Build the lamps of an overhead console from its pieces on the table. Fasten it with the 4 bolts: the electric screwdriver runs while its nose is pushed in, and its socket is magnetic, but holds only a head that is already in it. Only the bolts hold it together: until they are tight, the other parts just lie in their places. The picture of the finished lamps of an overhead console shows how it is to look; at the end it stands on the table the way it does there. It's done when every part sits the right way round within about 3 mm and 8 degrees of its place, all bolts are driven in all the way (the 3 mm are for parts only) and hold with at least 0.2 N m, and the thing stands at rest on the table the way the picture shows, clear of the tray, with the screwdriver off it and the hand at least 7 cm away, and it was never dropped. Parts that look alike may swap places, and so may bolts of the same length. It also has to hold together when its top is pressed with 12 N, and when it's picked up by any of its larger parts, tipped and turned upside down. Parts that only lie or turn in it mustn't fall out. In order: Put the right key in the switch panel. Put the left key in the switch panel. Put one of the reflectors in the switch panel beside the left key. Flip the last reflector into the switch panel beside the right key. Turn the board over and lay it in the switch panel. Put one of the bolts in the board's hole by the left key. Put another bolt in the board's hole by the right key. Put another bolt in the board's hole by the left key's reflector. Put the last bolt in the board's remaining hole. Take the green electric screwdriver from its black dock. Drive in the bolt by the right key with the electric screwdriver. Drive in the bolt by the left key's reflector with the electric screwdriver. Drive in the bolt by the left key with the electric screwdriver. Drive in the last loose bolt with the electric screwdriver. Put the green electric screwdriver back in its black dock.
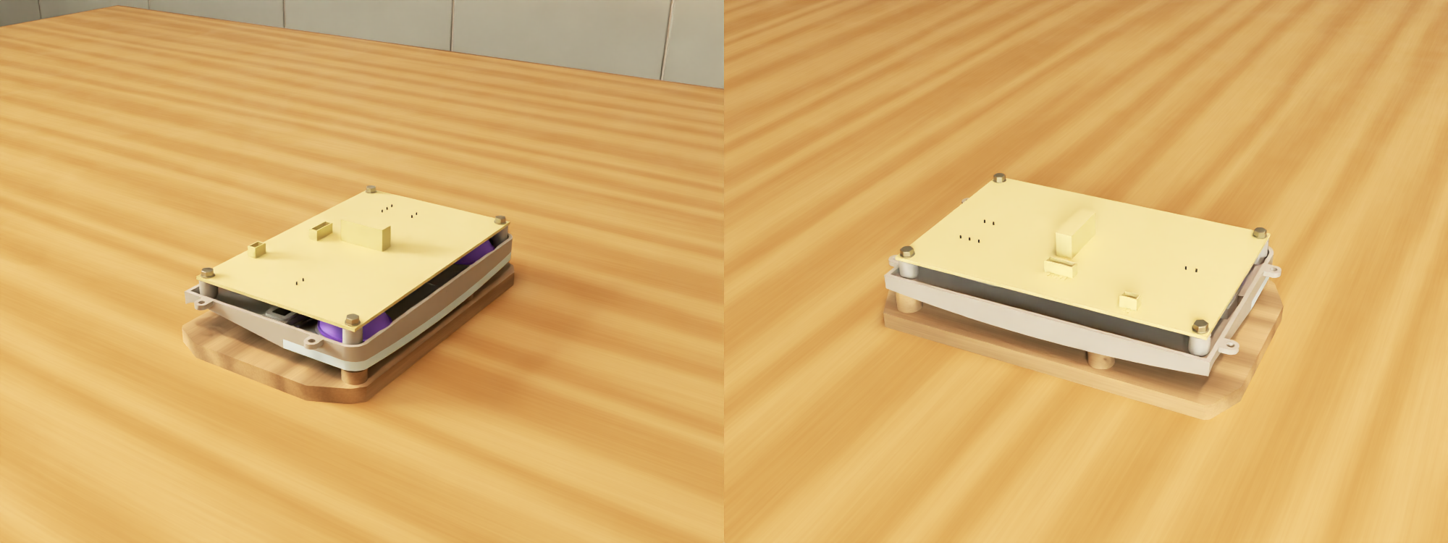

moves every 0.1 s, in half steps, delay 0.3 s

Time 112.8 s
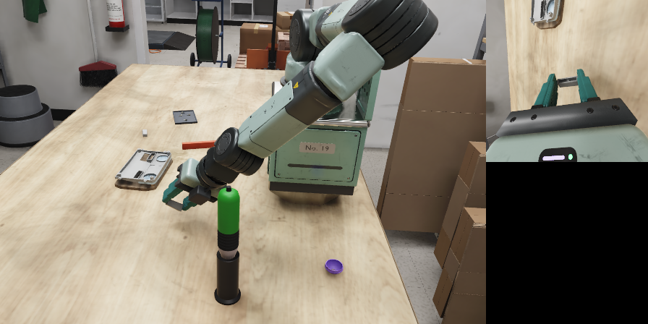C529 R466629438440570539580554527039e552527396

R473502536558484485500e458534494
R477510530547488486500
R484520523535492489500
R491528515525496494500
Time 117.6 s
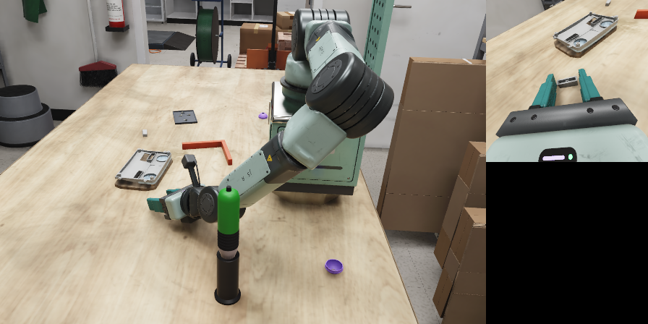C529 R455638452435540565571501570051e541552394

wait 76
R500498500
R500496498
R498488498
R500480500
R500472500496502500503
R500468500490504499500
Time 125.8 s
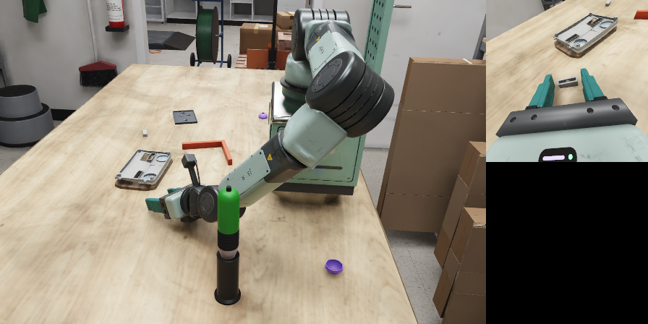C529 R455637452435540565571501570052e541551394

R498470500480508500497
R500478500470514499500
R498486500458522498500
R498496502450530498496
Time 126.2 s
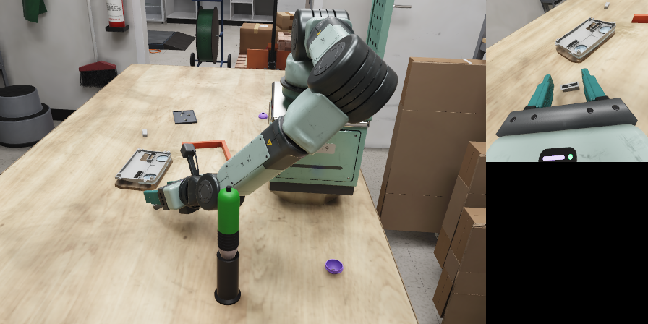C529 R455632452436543564572504569055e541545394

R500502502444536497493
R502506500442540495500
R502506500444542493497
R502506500447546491500
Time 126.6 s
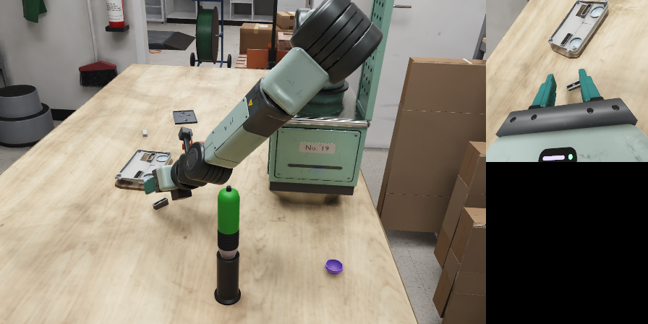C529 R455629452447563557583523551042e534531396

R500504500449550490496
R500502500451552486500
R500500500453554484497
R500500498458554480500
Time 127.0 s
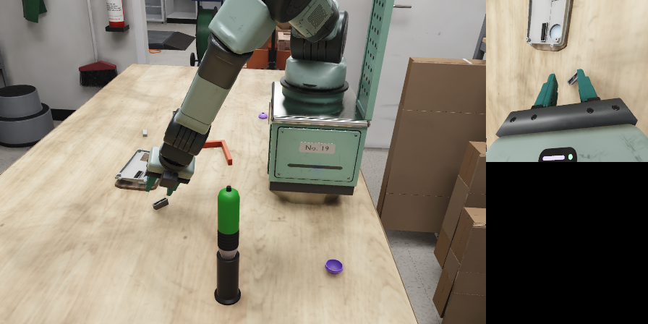C529 R455631452466584542594532511035e513512408

R500500498460556478497
R502500498466554475500
R500502498470552475500
R500510496476544476500
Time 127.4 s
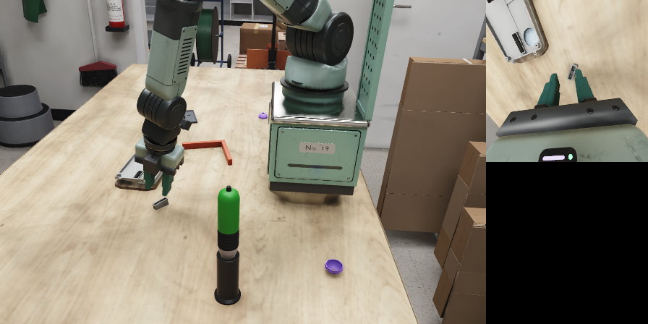C529 R455630452489597521592518466029e489497435

R502520496480536480497
R504526498487524485500
R502528498493514491500
R500530498496506496500
